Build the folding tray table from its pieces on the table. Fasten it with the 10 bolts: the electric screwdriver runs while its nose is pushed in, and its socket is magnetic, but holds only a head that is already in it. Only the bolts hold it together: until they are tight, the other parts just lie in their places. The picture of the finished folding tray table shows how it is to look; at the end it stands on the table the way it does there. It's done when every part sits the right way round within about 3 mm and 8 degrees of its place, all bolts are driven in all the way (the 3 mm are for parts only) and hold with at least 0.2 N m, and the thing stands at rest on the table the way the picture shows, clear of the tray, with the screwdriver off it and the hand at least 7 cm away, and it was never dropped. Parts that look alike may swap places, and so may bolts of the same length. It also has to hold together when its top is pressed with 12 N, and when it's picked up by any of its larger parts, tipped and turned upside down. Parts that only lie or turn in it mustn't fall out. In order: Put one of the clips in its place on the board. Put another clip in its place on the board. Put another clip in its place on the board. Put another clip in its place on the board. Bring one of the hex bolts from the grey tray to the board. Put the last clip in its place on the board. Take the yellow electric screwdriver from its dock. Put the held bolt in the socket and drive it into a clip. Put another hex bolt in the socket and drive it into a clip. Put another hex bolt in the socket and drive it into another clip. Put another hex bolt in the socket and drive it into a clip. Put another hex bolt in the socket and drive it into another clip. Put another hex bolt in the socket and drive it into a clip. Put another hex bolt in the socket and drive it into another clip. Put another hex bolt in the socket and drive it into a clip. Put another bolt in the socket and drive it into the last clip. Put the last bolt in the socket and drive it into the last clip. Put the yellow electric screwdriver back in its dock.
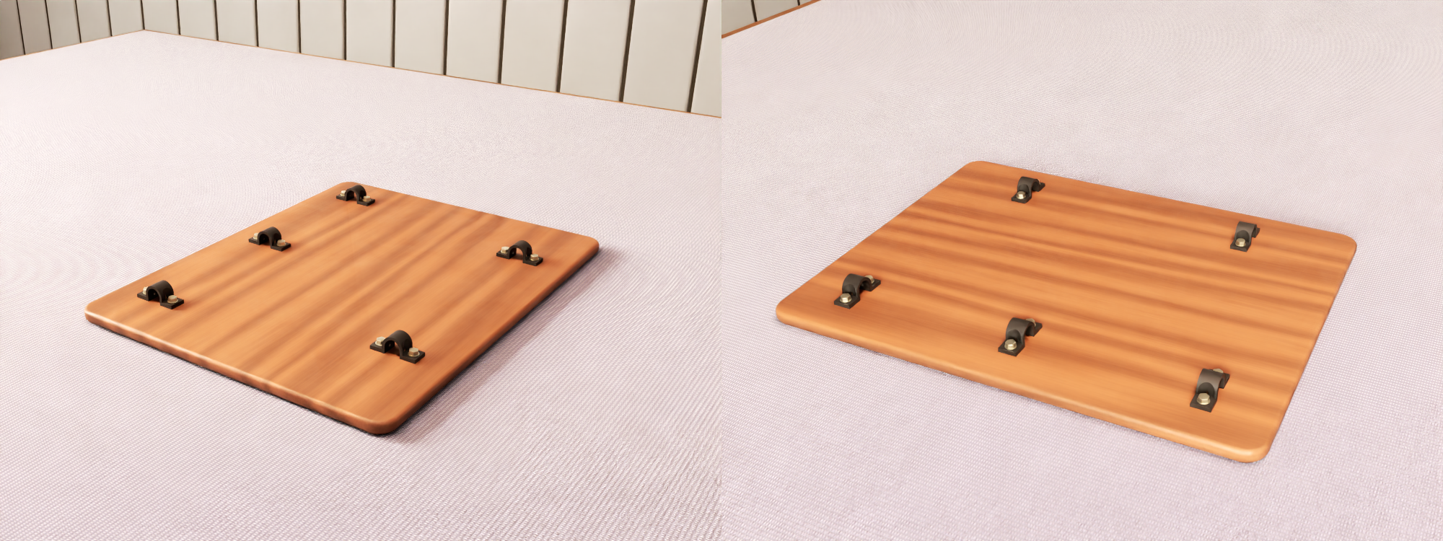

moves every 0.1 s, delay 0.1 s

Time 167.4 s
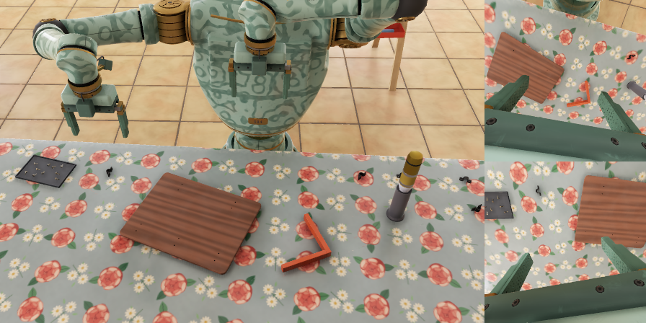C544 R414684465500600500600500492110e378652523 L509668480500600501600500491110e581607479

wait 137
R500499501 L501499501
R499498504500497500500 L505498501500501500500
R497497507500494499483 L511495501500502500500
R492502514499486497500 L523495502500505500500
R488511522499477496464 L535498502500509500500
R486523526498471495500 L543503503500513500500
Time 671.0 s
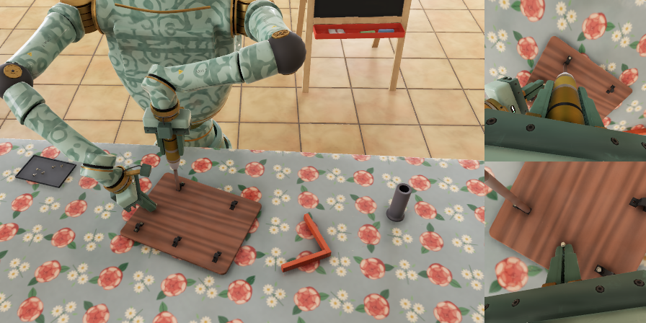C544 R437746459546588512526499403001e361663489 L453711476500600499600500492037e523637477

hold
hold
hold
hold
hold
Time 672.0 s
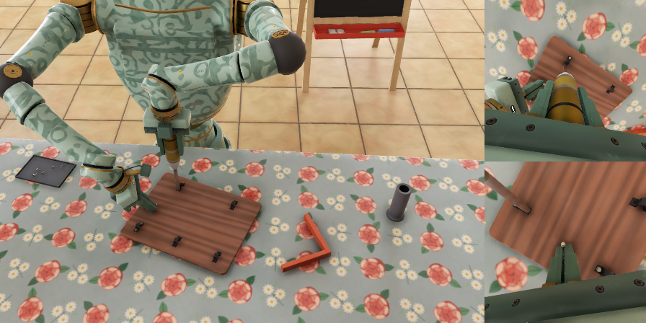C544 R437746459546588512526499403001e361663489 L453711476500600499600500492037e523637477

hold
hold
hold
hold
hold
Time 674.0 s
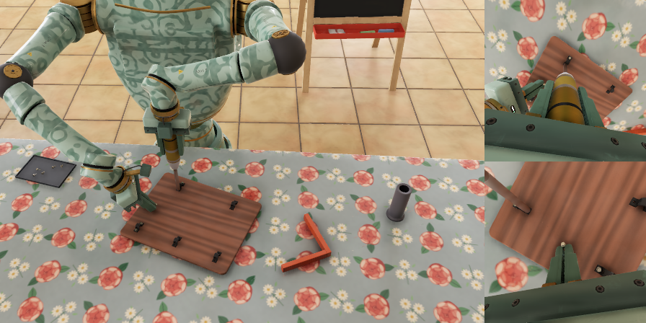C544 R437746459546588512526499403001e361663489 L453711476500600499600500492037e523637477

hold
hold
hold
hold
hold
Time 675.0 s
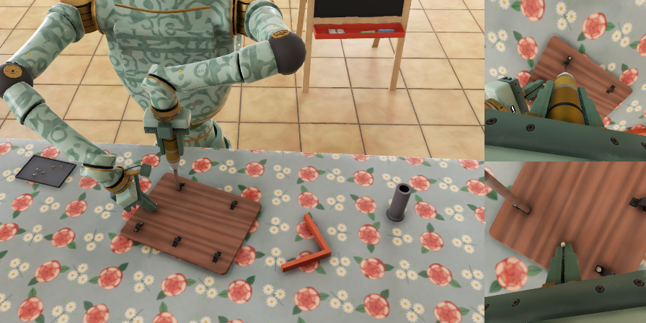C544 R437746459546588512526499403001e361663489 L453711476500600499600500492037e523637477

hold
hold
hold
hold
hold
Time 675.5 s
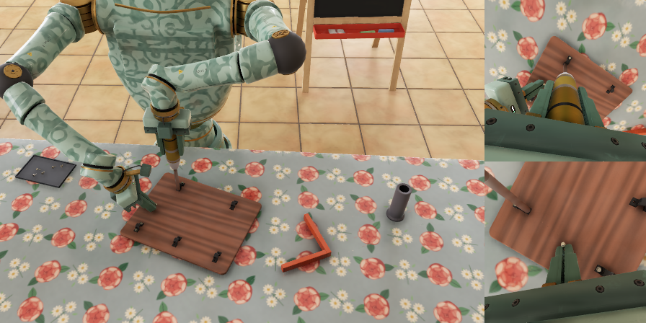C544 R437746459546588512526499403001e361663489 L453711476500600499600500492037e523637477

hold
hold
hold
hold
hold
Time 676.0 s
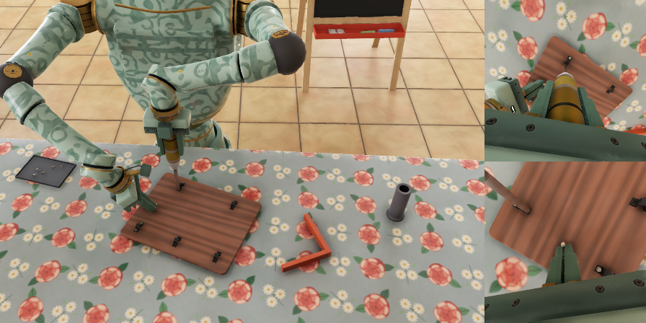C544 R437746459546588512526499403001e361663489 L453711476500600499600500492037e523637477

hold
hold
hold
hold
hold
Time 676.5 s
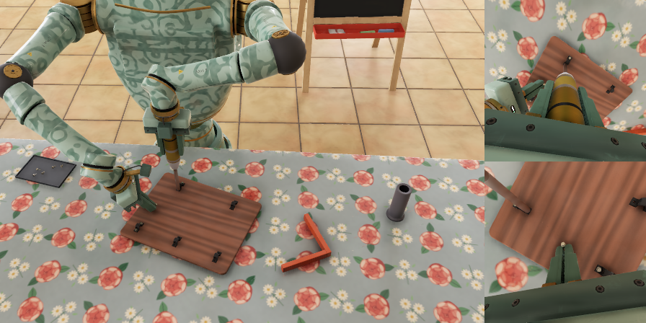C544 R437746459546588512526499403001e361663489 L453711476500600499600500492037e523637477

hold
hold
hold
hold
hold
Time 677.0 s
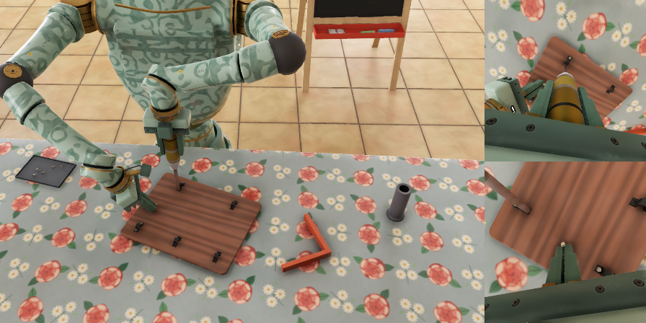C544 R437746459546588512526499403001e361663489 L453711476500600499600500492037e523637477

hold
L500500501
L500497501
L500494500
L500490500
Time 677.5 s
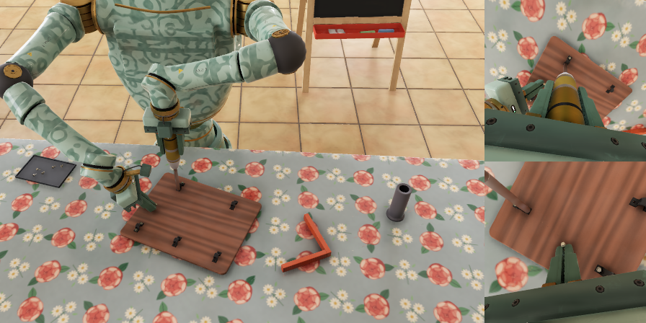C544 R437746459546588512526499403001e361663489 L453711476500600499600500492037e523637478

L501486502
L502488504
L503493508
L505497511
L505501510
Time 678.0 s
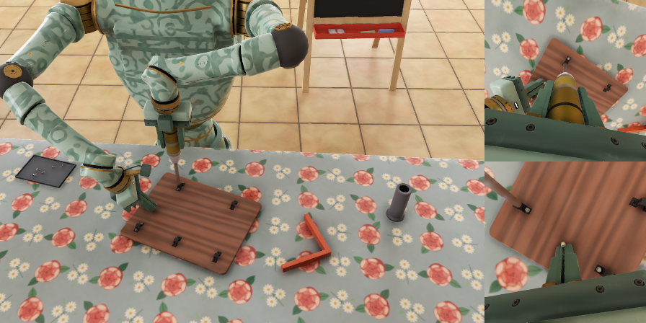C544 R437746459546588512526500403001e361663489 L454706478500600499600500492037e524633479

L503504508
L501505504
L500503501
L500501500
hold
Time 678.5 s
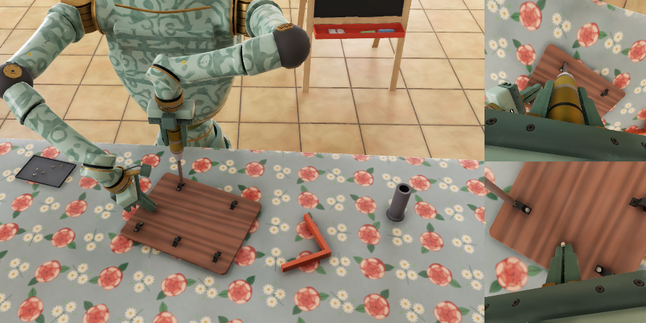C544 R437746459546588512526500403001e361663489 L455708481500600499600500492037e525634479

hold
hold
hold
hold
hold
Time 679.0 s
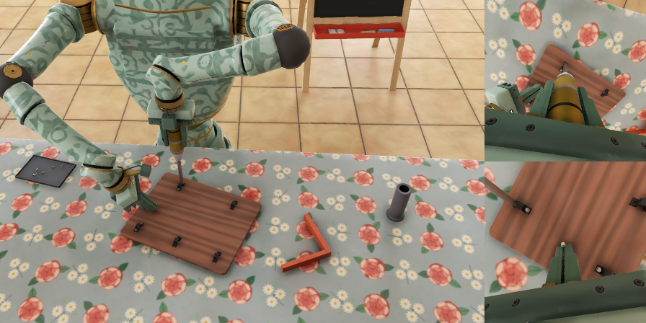C544 R437746459546588512526500403001e361663489 L455708481500600499600500492037e525634479

hold
hold
hold
hold
hold
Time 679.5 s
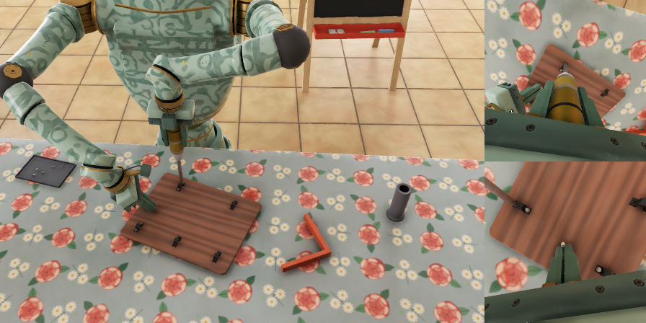C544 R437746459546588512526500403001e361663489 L455708481500600499600500492037e525634479

hold
hold
hold
hold
hold
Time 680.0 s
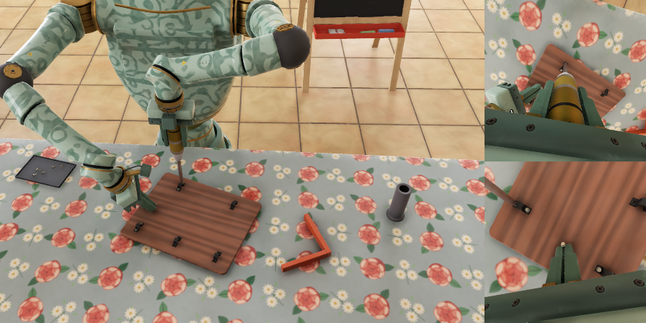C544 R437746459546588512526500403001e361663489 L455708481500600499600500492037e525634479

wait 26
L500499500
L500500500
L501501500
L501501501
hold
L500500500
L500501500
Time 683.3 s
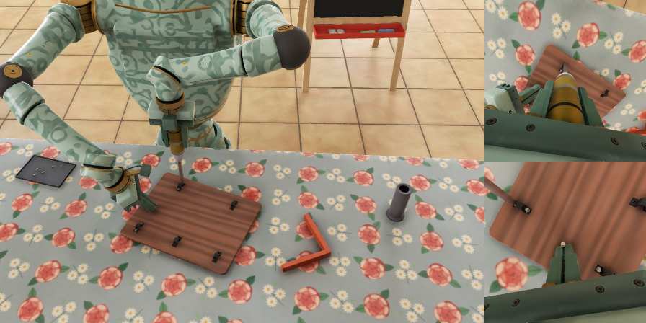C544 R437746459546588512526500403001e361663489 L456709482500600499600500492037e525635479

L500502500
L500503500
L500505500
L500505500
L500505500
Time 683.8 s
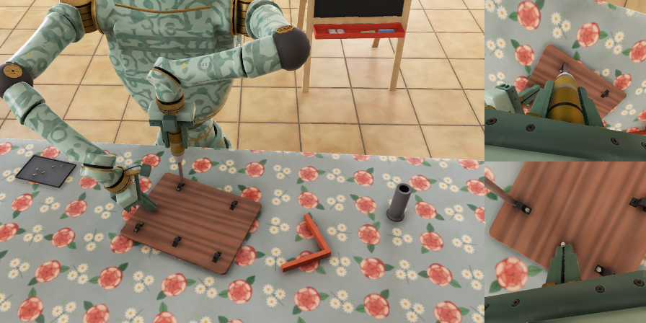C544 R437746459546588512526499403001e361663489 L456710482500600499600500492037e525635478

hold
hold
hold
hold
hold
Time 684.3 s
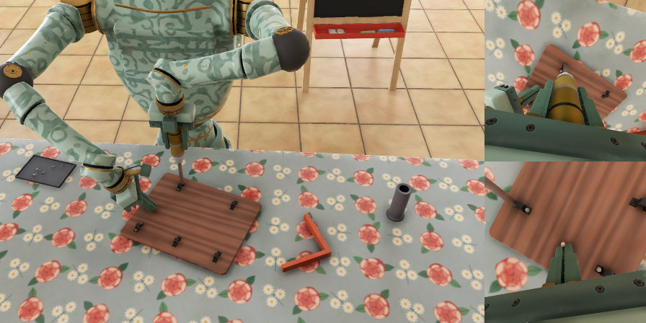C544 R437746459546588512526499403001e361663489 L456711481500600499600500492037e525636478

hold
hold
hold
hold
L500503500
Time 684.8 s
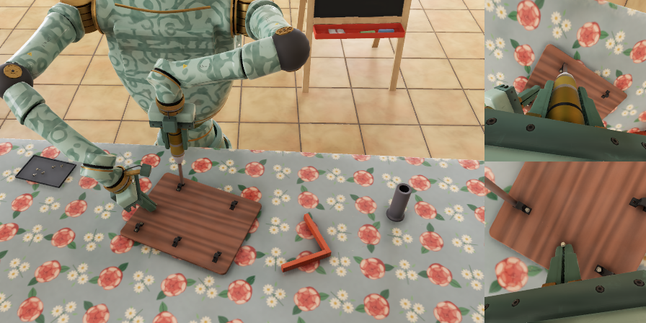C544 R437746459546588512526499403001e361663489 L456711481500600499600500492037e525636478

hold
hold
hold
L500503501
hold
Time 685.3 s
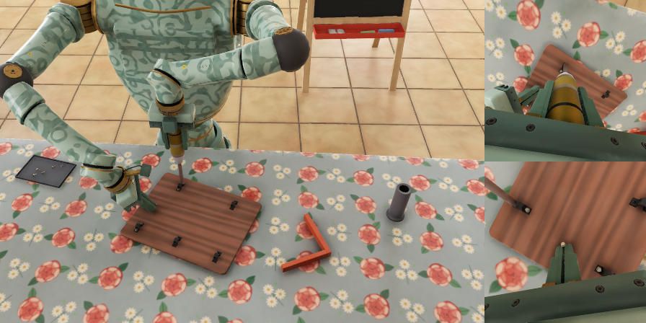C544 R437746459546588512526499403001e361663489 L456711481500600499600500492037e525636478

hold
hold
L500503500501500500500
hold
hold
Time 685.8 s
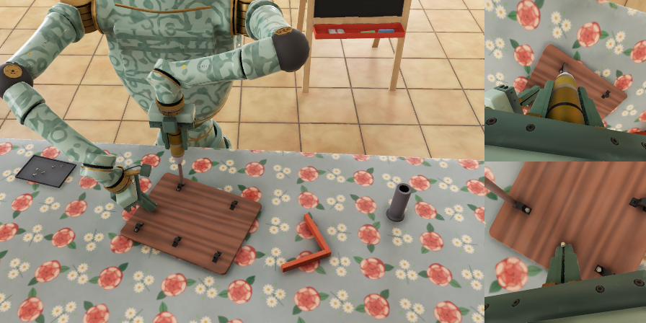C544 R437746459546588512526499403001e361663489 L455711482500600499600500492037e525636478

hold
hold
hold
hold
hold
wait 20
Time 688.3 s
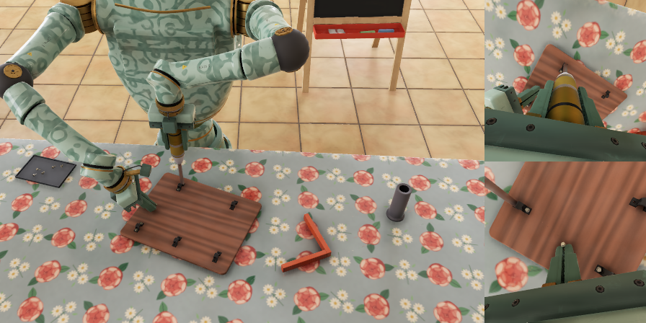C544 R437746459546588512526499403001e361663489 L455711481500600499600500492037e525636478

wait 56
L501502501
L501501501
L500498501
L500495500
L501492500
L502485499500500502500
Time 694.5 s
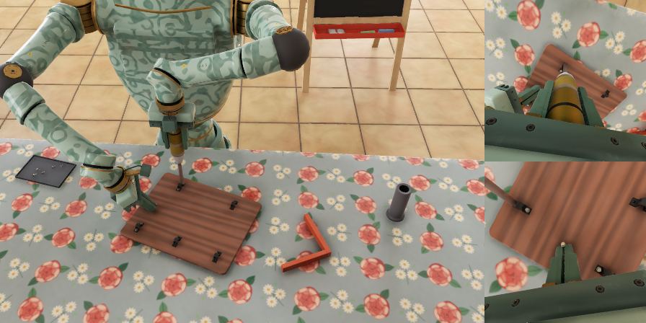C544 R437746459546588512526500403001e361663489 L456711481500600499600500492037e525635478

L505483497498500506500
L509487493496500512500
L514492490495500518500
L517497487494500523500
L517501485493500525500
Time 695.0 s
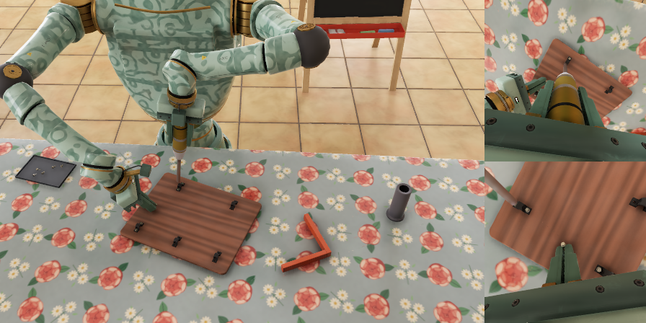C544 R437746459546588512526499403001e361663489 L458705479487599496599513491037e540637483

L517504484493500526500
L514506484493500524500
L510510485494500520500
L504514486495500515500
L498516489497500509500
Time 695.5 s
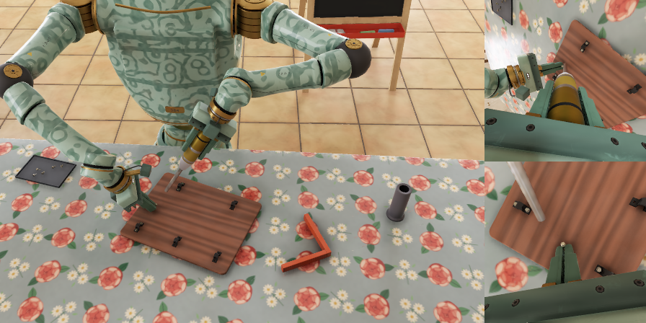C544 R437746459545588512526500403001e361663489 L467708470443580484582556487037e567657500

L493514493
L491511496
L493507498
L496503499
R500503501
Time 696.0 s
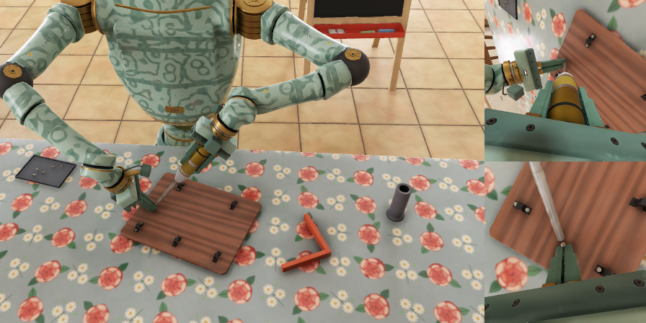C544 R437746459546588512526500403001e361663489 L464715466437575482577562485037e566663500

hold
L500499500
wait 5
L500499501500500501500
hold
hold
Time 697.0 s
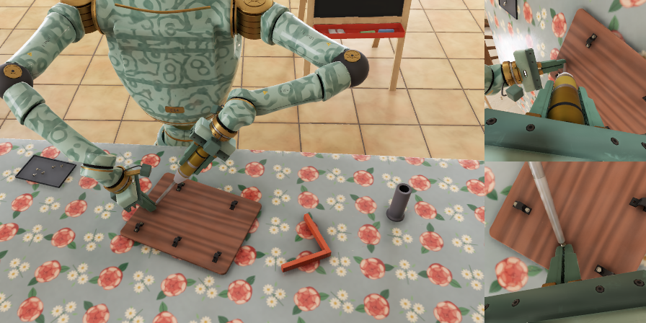C544 R437746459545588512526500403001e361663489 L464715466436575482577562486037e566663500

hold
hold
hold
hold
hold
hold
hold
hold
L500499500
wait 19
L500499500
L499500500
L498501500
hold
L499499500
L499499500
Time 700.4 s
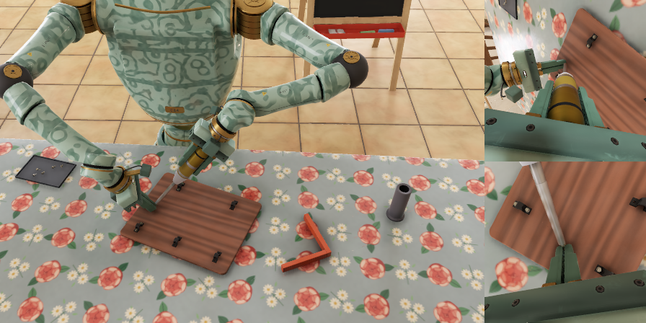C544 R437746459545588512526500403001e361663489 L463716466436575482577562485037e566664500

hold
hold
L500500500
hold
L499500500
L498501500
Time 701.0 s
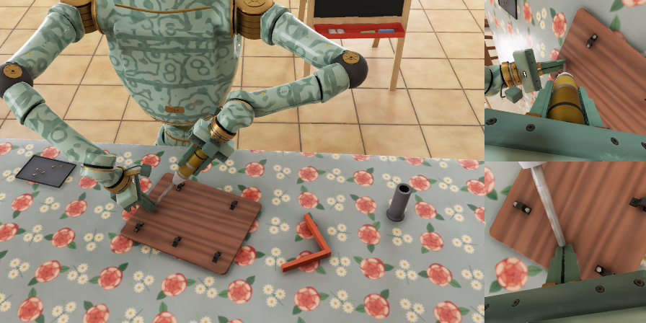C544 R437746459545588512526500403001e361663489 L463716466436575482577562485037e565664499

hold
L497502499
L497503499
L497503499
L497502500
